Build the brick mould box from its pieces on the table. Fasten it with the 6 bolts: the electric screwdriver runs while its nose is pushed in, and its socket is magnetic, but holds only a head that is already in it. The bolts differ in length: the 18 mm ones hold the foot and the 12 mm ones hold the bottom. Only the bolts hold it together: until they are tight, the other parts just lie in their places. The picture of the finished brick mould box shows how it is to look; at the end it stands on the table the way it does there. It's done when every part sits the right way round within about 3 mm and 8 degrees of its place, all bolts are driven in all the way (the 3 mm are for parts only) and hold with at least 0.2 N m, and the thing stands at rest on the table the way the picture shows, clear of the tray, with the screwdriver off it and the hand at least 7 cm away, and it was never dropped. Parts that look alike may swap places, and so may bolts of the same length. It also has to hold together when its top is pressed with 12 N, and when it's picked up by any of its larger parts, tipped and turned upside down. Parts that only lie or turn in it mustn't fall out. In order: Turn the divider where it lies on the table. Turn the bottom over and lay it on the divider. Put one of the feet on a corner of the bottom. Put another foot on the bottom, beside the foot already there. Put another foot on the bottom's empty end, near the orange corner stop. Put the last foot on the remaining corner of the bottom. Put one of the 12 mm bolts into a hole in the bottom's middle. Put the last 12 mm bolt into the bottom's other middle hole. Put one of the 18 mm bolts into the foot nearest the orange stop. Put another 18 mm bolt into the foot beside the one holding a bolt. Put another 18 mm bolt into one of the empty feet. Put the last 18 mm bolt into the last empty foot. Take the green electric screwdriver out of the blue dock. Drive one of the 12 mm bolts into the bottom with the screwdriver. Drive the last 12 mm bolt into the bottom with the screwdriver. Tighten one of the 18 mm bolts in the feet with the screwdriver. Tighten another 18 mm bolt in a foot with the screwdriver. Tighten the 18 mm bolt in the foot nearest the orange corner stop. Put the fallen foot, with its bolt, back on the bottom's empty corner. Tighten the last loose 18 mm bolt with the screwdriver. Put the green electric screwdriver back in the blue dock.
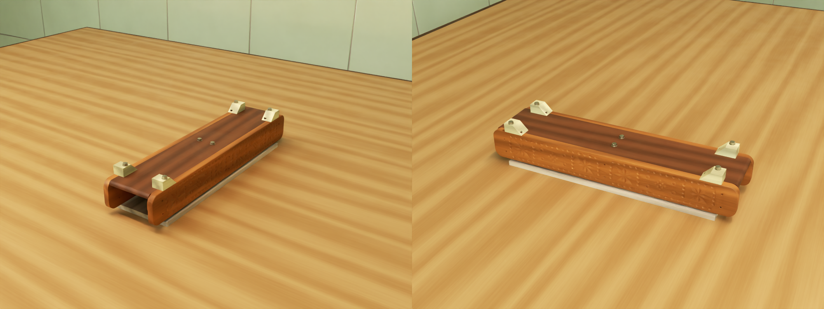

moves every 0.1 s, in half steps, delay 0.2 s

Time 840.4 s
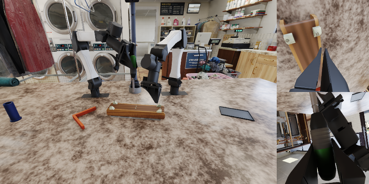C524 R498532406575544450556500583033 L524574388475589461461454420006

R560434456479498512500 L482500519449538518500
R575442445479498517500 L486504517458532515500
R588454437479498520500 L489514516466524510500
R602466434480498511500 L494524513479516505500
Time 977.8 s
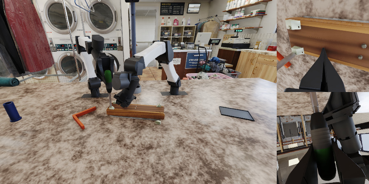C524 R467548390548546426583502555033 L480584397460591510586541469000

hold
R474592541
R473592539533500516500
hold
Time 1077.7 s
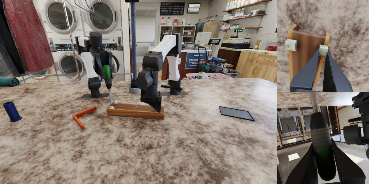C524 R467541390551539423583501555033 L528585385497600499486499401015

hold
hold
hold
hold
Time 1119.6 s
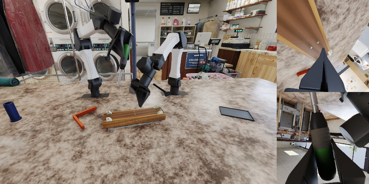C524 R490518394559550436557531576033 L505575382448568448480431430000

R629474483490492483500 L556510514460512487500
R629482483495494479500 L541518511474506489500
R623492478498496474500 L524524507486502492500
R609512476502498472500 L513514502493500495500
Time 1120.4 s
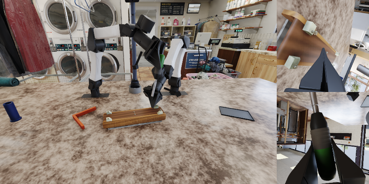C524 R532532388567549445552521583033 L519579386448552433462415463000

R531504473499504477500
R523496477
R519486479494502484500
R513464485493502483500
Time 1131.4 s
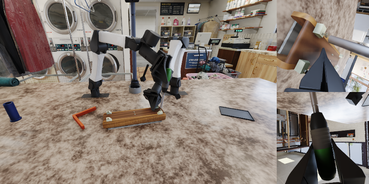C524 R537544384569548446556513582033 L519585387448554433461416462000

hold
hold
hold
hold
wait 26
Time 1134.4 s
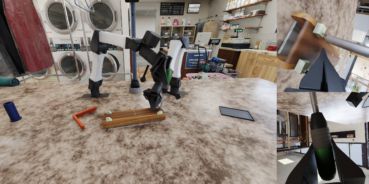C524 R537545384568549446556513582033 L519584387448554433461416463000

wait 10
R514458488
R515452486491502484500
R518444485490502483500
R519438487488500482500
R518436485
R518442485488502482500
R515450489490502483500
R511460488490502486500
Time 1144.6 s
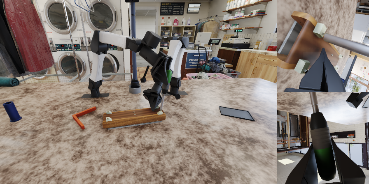C524 R538545384568549446556513582033 L519584387448553433461416463000

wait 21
R511466488
R510456490490500486500
R510444492490500483500
R509432494488500482500
R506424495487502481500
R506420495488502479500
R505418493
hold
R505420493
R504424491
R505430489488502482500
R506432487
R506434487
R506434487
hold
R506436487
hold
hold
hold
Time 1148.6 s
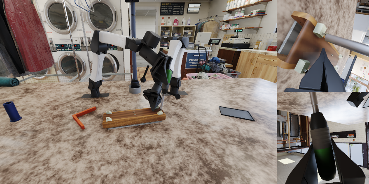C524 R537545383568549445557513581033 L519584387448553433461416463000

hold
R508436489
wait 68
R508438489
R509444487490502483500
R510450485
R510456485490502486500
R512462486
R513462485
R511464484492502487500
R510468485494502488500
R509474487494502491500
R508478489
R508484489496502492500
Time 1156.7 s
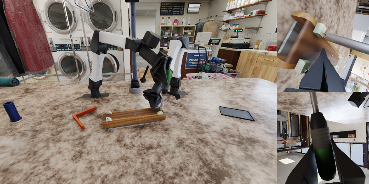C524 R537545383568549445557513581033 L519584387448553433461416463000

R506488487497502493500
R504488488
R502490487
R502490487
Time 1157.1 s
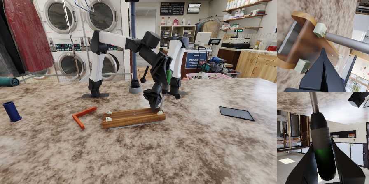C524 R537545383568549445557513581033 L519584387448553433461416463000

R502490487498504496500
hold
hold
hold
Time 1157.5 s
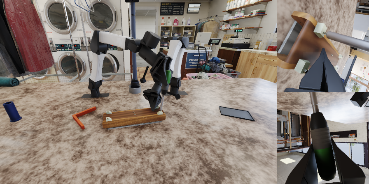C524 R537545382567549444557513581033 L519584387448553433461416463000

hold
hold
hold
hold
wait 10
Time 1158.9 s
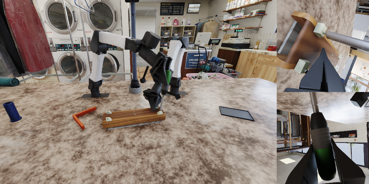C524 R537545382567549444558513581033 L519584387448553433461416463000

hold
hold
hold
hold
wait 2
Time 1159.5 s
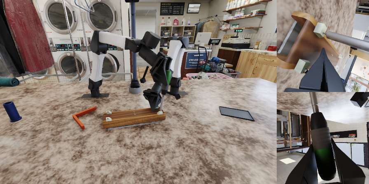C524 R537545382567549444558513581033 L519584387448553433461416463000

hold
hold
hold
hold
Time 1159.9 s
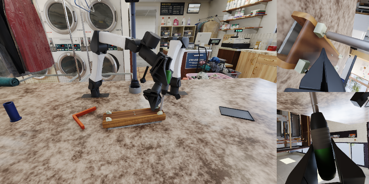C524 R537545382567549444558513581033 L519584387448553433461416463000

hold
hold
hold
hold
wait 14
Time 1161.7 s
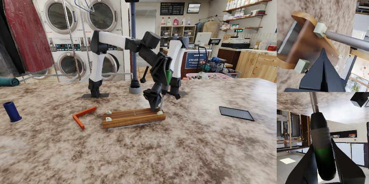C524 R537545382567549444558513581033 L519584387448553433461416463000

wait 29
R504486491497502493500
R499476494494500491500
R495464497492500487500
R490464498495500487500
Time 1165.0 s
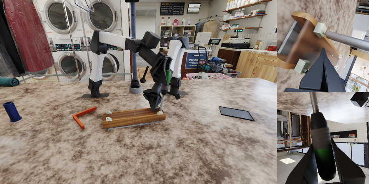C524 R537545382567549444558513581033 L519584387448553433461416463000

R489466495499500484500
R487468491501502484500
R488472489501502484500
R489474492
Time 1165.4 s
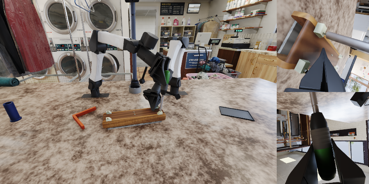C524 R535545381570547445558509581033 L519584387448553433461416463000

R490474493498502489500
R490474493497502491500
hold
hold
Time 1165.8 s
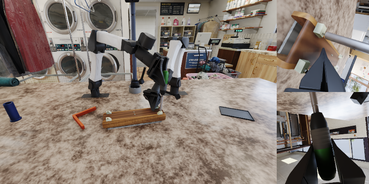C524 R534545381571545446558506581033 L519584387448553433461416463000

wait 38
R495474494
hold
hold
hold
hold
hold
hold
hold
hold
hold
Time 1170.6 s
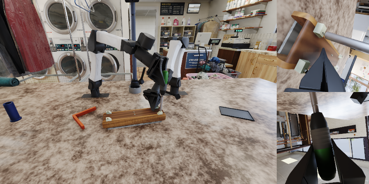C524 R534545381571545446558505581033 L519584387448553433461416463000

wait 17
R491474491497502493500
R487476491500502490500
R484480489501502488500
R482482490501502488500
R484484491500502490500
R486484492500502493500
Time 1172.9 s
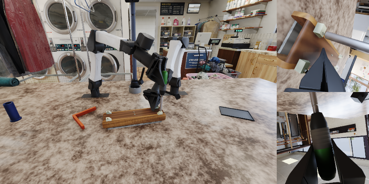C524 R533545380573544447558502582033 L519584387448553433461416463000

R487486494500502493500
R487486494
hold
hold
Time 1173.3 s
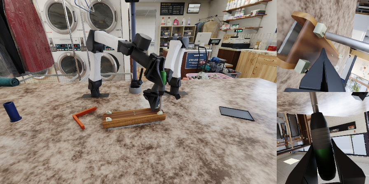C524 R532545380574543448558499582033 L519584387448553433461416463000

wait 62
R490490498
R489504502500502503500
R487526505506502509500
R484554506511502515500
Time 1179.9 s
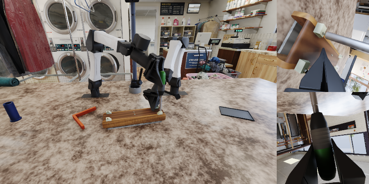C524 R531546380575542448558498582033 L519584387448553433461416463000

R477586508517502524500
R468614514523502533500
R460636519529502539500
R459638520529502539500
R461634521
R460634523
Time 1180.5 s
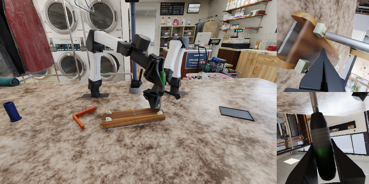C524 R532547380574543449557499582033 L519584387448553433461416463000

hold
R461634521
R462634523
R462630523
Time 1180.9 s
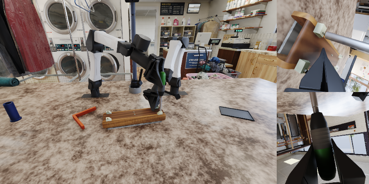C524 R532547380574543449557498582033 L519584387448553433461416463000

R461628521528502537500
hold
R463630525
R465630529526500540500
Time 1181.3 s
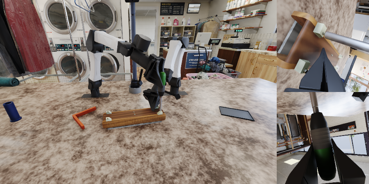C524 R532547380574544449557498582033 L519584387448553433461416463000

R465632529
R463632528525500542500
hold
hold
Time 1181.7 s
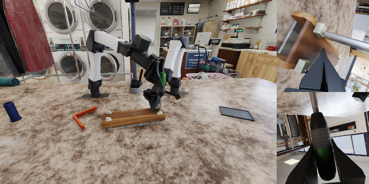C524 R532547380574544449557499582033 L519584387448553433461416463000

R462632530
hold
R462632530525500542500
R464632531
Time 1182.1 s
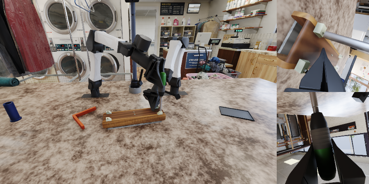C524 R532547380574544449557499582033 L519584387448553433461416463000

R464632531
hold
hold
hold
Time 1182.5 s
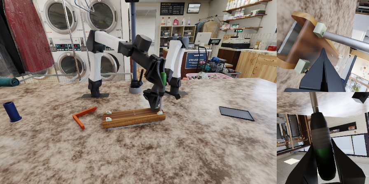C524 R533548381574544449557500582033 L519584387448553433461416463000

hold
hold
hold
hold
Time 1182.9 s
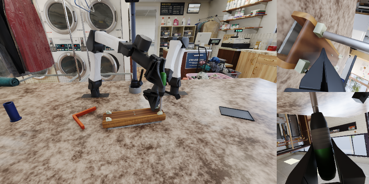C524 R533548381574544449557500582033 L519584387448553433461416463000

hold
hold
hold
hold
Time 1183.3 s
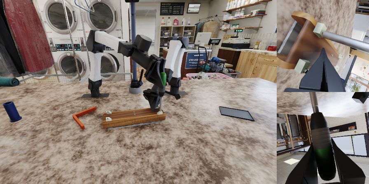C524 R533548381574544449557500582033 L519584387448553433461416463000

hold
hold
hold
hold
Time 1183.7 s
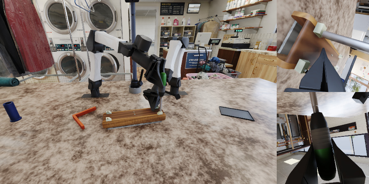C524 R533548381574544449557500582033 L519584387448553433461416463000

hold
hold
hold
hold
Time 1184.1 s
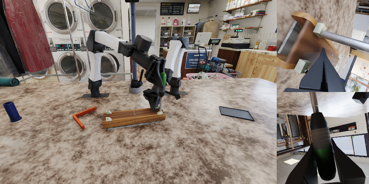C524 R533548381573544449557500582033 L519584387448553433461416463000

hold
hold
hold
hold
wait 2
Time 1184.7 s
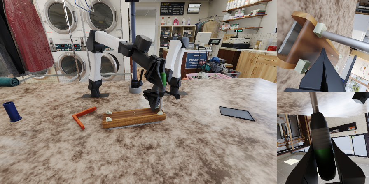C524 R533548381573544449557500582033 L519584387448553433461416463000

hold
hold
hold
hold
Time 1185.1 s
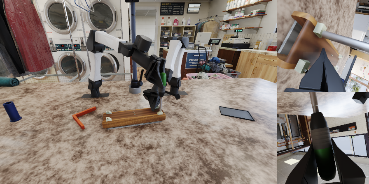C524 R533548381573544449557500582033 L519584387448553433461416463000

hold
hold
hold
hold
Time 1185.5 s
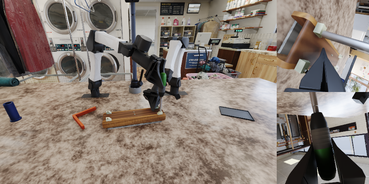C524 R533548381573544449557500582033 L519584387448553433461416463000

hold
hold
hold
hold
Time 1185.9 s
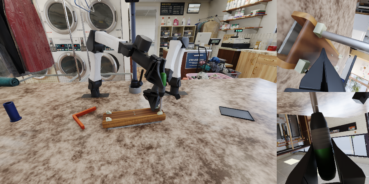C524 R533548381573544449557500582033 L519584387448553433461416463000

hold
hold
hold
hold
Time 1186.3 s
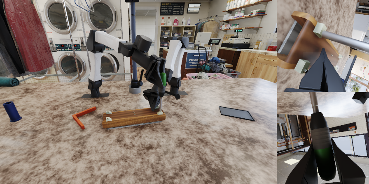C524 R533548381573544449557500582033 L519584387448553433461416463000

hold
hold
hold
R461630531
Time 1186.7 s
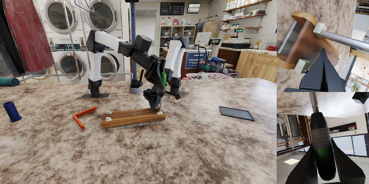C524 R533548381573544449557500582033 L519584387448553433461416463000

R460634533525500542500
R460636533
R461636531
R461636529526498540500
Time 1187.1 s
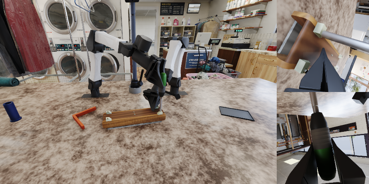C524 R533548381573544448558501582033 L519584387448553433461416463000

hold
R461634529525500537500
hold
R461634529
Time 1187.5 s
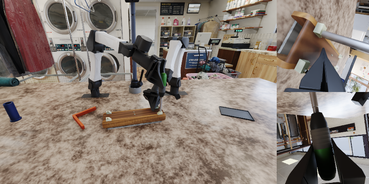C524 R533549381574544449556502583033 L519584387448553433461416463000

hold
R460632526
hold
hold
hold
R462634527
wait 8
R467616526523502533500
R481582521517500524500
R491548513510500514500
R501516508504500505500
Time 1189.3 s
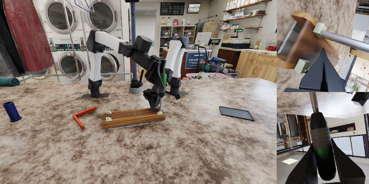C524 R533548381574544449556502583033 L519584387448553433461416463000

R509482501498500496500
R515450496491500489500
R516428494488500482500
R517408493483498479500
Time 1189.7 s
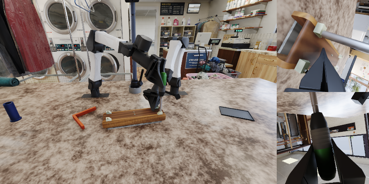C524 R533547381574543448557502582033 L519584387448553433461416463000

R515392493481498475500
R515374493478498472500
R513366495479500471500
hold
